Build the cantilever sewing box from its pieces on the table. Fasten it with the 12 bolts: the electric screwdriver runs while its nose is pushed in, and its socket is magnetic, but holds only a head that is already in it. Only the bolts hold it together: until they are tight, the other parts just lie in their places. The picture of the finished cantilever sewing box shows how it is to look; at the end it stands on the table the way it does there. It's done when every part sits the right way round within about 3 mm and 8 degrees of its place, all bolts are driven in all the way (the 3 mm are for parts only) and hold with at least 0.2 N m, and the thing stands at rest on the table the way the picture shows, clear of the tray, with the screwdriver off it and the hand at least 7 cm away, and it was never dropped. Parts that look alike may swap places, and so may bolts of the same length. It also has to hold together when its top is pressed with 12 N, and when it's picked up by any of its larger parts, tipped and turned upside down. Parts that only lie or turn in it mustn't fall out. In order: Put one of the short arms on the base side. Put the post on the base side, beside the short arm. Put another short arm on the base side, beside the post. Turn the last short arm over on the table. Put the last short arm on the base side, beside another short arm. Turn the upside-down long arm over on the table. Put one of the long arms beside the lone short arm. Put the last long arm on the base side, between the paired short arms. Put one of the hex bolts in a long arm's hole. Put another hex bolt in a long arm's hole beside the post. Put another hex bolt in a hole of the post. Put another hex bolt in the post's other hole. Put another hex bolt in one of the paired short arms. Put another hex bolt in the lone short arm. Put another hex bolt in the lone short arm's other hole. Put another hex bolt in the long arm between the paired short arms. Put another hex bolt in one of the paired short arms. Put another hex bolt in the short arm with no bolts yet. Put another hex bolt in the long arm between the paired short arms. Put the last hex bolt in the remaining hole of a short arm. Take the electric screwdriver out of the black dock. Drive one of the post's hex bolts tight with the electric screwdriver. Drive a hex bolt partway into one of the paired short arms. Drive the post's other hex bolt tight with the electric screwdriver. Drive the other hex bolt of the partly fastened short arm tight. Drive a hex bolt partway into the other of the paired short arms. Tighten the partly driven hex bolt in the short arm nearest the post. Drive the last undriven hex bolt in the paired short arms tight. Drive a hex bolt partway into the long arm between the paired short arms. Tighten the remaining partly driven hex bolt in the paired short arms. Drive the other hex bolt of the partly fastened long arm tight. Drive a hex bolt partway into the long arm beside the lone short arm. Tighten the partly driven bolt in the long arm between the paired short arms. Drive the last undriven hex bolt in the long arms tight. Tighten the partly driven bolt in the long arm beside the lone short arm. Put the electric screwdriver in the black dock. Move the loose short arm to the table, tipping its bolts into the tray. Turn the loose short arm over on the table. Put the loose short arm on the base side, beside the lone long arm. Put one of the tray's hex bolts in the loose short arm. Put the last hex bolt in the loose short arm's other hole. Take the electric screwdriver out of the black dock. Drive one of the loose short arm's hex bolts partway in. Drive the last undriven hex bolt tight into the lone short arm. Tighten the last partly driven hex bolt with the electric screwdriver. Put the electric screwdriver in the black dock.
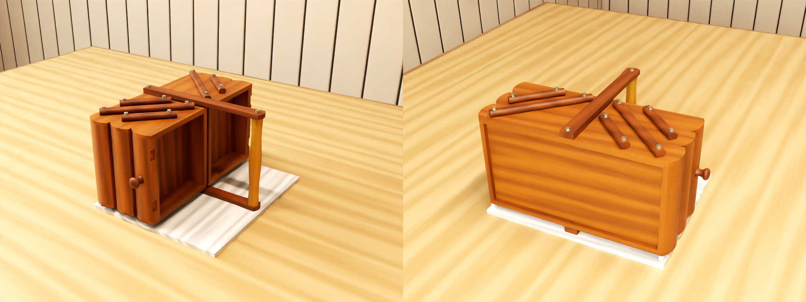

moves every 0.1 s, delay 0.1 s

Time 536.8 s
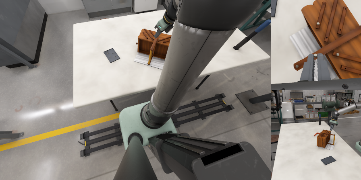C566 R539599395471589535577500564006e531515293

R537506503512516507500
R528510502509512506500
R521514501507509504500
R513515500505506502500
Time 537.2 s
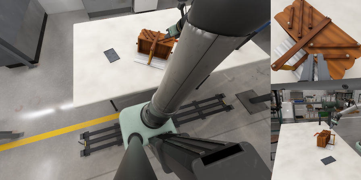C566 R554603396472578556589500545006e533515293

R505514500
R501510500
hold
hold
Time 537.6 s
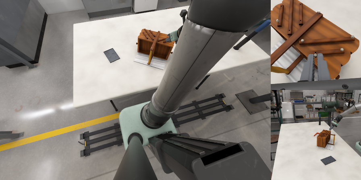C566 R556608396473576559591500542006e534515295

hold
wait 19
R500500501
R499501503
R497501504
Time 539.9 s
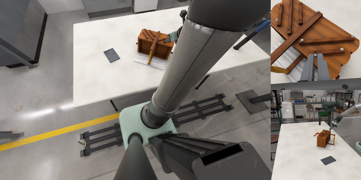C566 R556608397473576559591500542006e534515296

R497502505
R498503505
R498503504
R498501503
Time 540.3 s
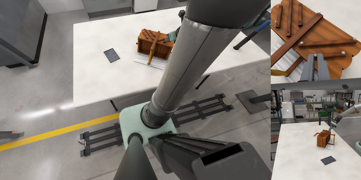C566 R555609399473576559591500542006e533516298

R498501502
R499502502
hold
R500501501
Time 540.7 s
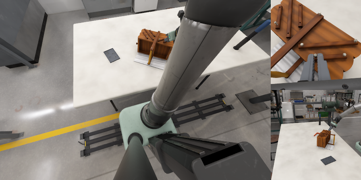C566 R555609399473576559591500542006e533516298

R500501500
R500501500
R500501500
hold
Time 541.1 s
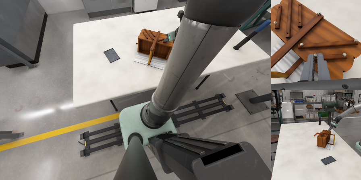C566 R555610400473576559591500542006e533516299

hold
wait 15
R500502500
R500505500e500504499
R500507500
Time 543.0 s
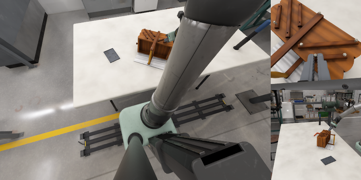C566 R554610400473576559591500542006e533516299

R500506500e500507498
R500505500
hold
hold
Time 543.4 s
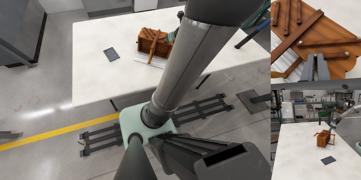C566 R554610400473576559591500542006e534516299

hold
hold
hold
hold
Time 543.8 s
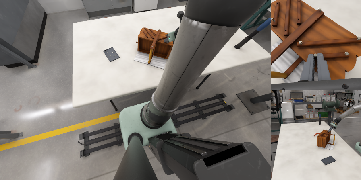C566 R554610400473576559591500542006e534516299

hold
hold
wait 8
R500500500500501500514
R500500500500501500507
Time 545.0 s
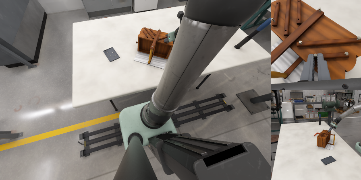C566 R554610400473576559591500541020e534516299

hold
hold
hold
hold
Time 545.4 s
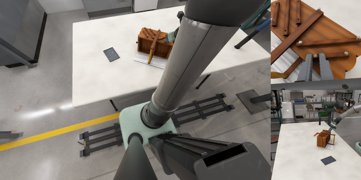C566 R554610400473576559591500541013e534516299

hold
hold
hold
hold
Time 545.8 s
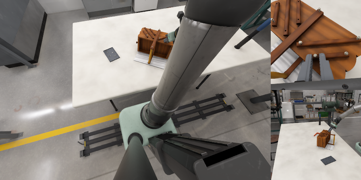C566 R554610400473576559591500541013e534516299

hold
hold
hold
hold
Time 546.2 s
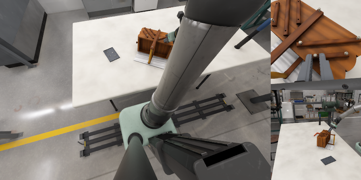C566 R554610400473576559591500541013e534516299

R500497500
R500492500e500494499
R500489500e500489500
R500492500
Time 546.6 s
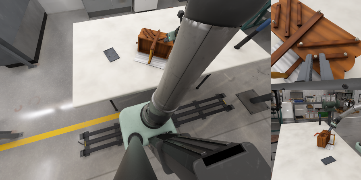C566 R554610400473576559591500541013e534516298

hold
hold
hold
hold
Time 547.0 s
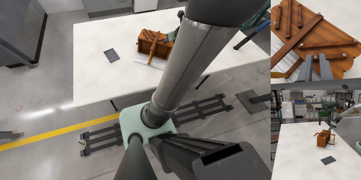C566 R554609400473576559591500541013e534516298

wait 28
R500499500
R500493500
R500486500500499500500
R495482500499494499500
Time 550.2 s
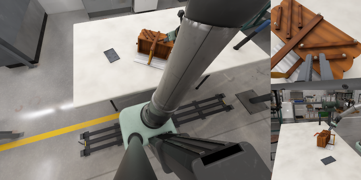C566 R554607400473576559591500541013e533515297

R489483500497489498500
R483487499495483497500
R479492498494477496500
R477497499494473495500
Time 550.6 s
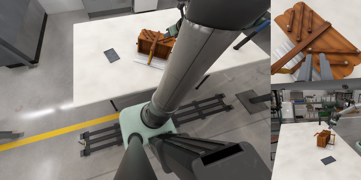C566 R549601399465580549581499559013e533516298

R476499498494471494500
R475500498494471493500
R476500498495471493500
R477501499496470492500
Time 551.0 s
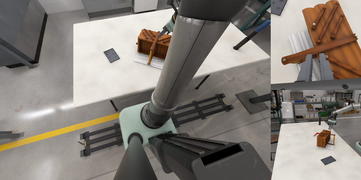C566 R537600398458588521543499590013e531518306

R478502499497470492500
R478504498498471492500
R478504498499471491500
R479504499500471491500
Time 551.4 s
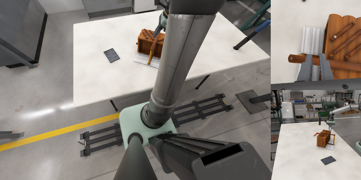C566 R527601397465594500499499600013e528521313

R479505500501471491500
R479506501502471492500
R479505501503471492500
R479505501504471492500
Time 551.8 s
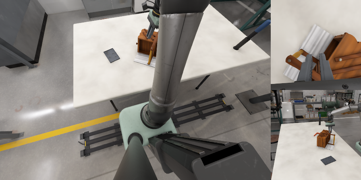C566 R519603398478597491460499592013e524523316

R479505501505471492500
R479506502506471493500
R479506503507471494500
R479506504507471495500
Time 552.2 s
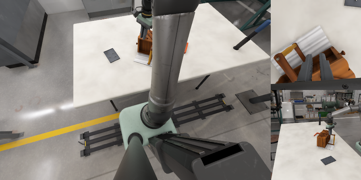C566 R509606398494600494421499561013e520523315

R479506503507471496500
R478507503508471496500
R476507504509471497500
R476508504509471498500
